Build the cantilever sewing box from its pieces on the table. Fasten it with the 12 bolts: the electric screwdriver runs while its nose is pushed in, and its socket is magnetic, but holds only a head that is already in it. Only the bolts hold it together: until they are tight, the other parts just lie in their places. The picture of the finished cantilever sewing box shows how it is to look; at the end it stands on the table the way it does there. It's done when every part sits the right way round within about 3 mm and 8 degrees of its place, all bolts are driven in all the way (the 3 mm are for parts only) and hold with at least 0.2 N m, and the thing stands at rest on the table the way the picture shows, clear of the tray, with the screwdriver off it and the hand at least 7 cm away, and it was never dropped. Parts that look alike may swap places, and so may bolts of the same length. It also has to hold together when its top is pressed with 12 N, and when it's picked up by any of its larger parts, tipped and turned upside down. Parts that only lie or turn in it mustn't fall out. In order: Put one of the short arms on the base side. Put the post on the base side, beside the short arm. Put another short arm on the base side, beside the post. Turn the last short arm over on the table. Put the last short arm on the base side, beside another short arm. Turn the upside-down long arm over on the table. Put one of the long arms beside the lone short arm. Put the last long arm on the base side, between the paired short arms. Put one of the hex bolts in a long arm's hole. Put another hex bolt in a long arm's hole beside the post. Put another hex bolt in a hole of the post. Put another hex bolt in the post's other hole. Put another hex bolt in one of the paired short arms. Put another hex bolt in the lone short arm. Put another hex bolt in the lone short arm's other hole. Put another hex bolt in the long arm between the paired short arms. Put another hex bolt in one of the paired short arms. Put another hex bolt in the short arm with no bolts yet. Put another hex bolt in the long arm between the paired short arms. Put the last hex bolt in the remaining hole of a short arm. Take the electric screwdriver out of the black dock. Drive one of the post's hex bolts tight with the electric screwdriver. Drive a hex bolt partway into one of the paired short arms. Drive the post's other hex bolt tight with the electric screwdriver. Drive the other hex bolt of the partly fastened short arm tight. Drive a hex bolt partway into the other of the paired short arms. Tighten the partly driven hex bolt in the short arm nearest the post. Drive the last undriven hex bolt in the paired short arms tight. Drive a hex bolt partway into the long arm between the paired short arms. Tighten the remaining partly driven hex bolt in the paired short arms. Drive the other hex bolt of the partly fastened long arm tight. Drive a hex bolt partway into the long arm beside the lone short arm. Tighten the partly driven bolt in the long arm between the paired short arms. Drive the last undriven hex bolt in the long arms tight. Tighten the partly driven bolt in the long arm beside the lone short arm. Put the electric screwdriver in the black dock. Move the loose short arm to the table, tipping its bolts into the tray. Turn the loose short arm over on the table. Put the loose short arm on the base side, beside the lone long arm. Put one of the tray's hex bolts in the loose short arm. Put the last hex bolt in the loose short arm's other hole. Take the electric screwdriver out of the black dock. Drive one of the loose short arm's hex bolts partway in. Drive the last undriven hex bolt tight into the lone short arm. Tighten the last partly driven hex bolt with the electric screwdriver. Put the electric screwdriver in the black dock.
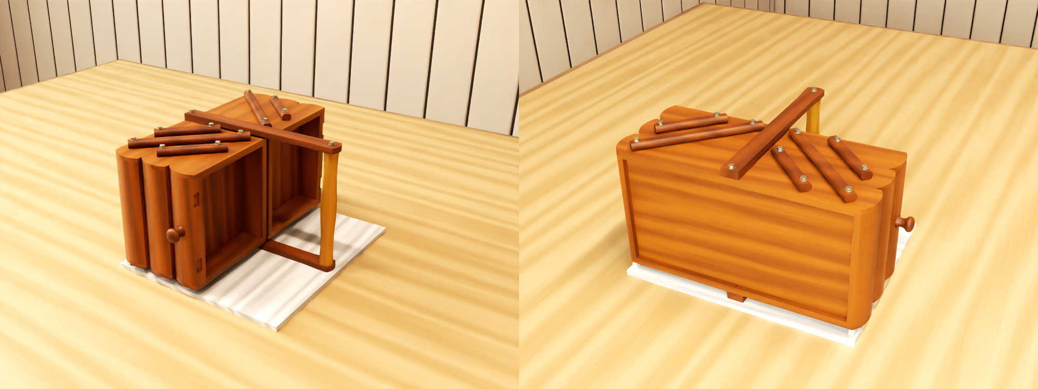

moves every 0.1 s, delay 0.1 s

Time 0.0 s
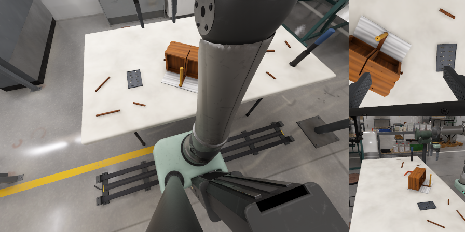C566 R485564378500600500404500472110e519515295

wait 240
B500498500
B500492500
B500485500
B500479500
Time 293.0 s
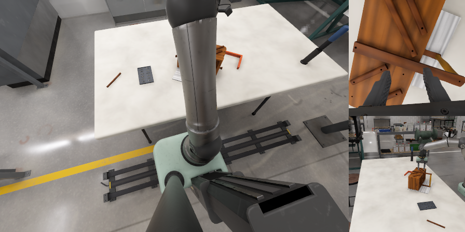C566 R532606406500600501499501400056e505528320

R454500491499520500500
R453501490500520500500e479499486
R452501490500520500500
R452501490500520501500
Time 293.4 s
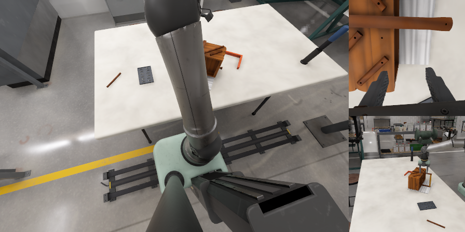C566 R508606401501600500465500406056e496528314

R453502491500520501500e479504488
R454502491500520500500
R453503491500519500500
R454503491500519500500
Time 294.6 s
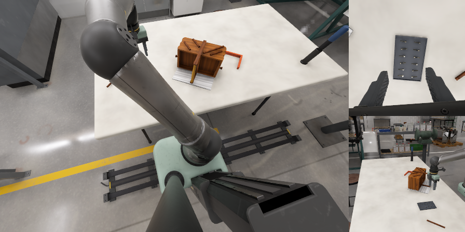C566 R449611389501600500406501467056e468540301

R454506490500520500500
R453507490500520500500
R454508491500520501500
R454508491500519501500e481523501
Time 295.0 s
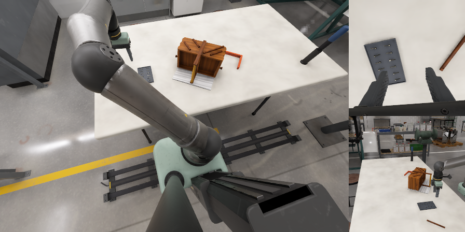C566 R429614384501600500400501497056e459549300

R455508491500519500500
R457509491500518500500
R460509491500517501500
R465509492500516501500
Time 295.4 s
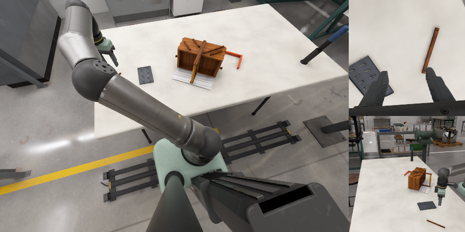C566 R409617380501600500403501525056e452559301

R469509494500513501500
R475510495500510500500
R480510496500508500500
R486509497500506501500
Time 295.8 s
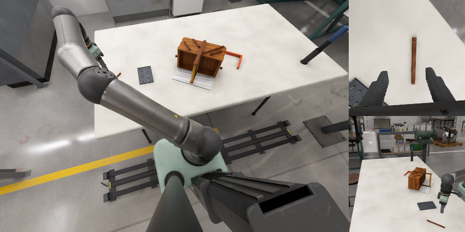C566 R396621377501600500410501543056e449567304

R491508499500504501500
R496505500
hold
hold
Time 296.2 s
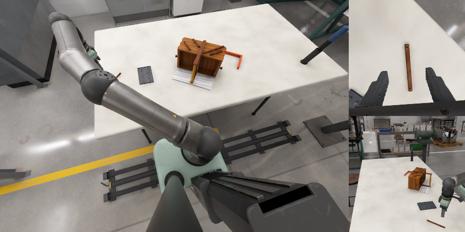C566 R393624377500600500412500547056e448568305

hold
hold
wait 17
R500502501499500500465
R502508503498500501500
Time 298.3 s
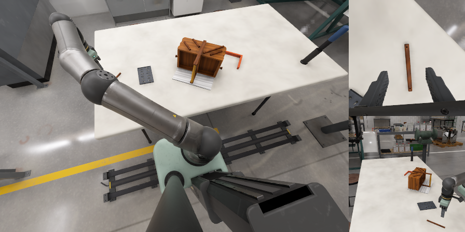C566 R393625377500600499412500547032e448569305

R503516506496500502500e499508507
R504522509495500503500
R505529511494501503500
R505534510495501503500
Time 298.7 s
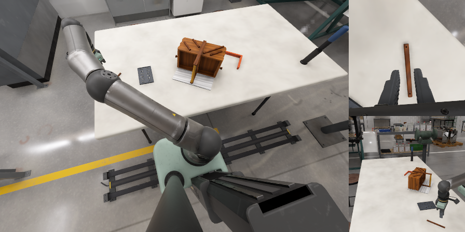C566 R395634381496600492412501548021e448573310

R503535508496500502500
R502532504497500501500
R501526503499500501500
R500521500
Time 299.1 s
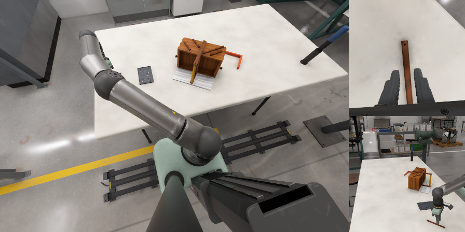C566 R396648383494599488412501548021e448579315

R500516500
R500512500e497508499
R500508500
R500504500
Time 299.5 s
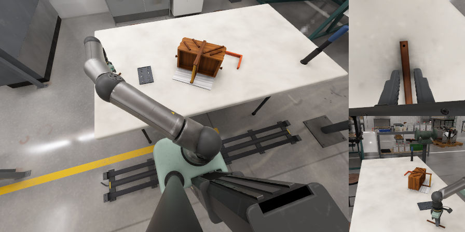C566 R396653383494599488412501548021e447581314

hold
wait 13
R500501500499500500497
hold
R500501500500500500497
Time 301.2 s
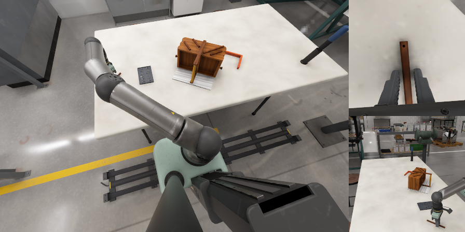C566 R396653383494599487412501548018e447581315

hold
R500501500500500500497
hold
R500501500500500500497
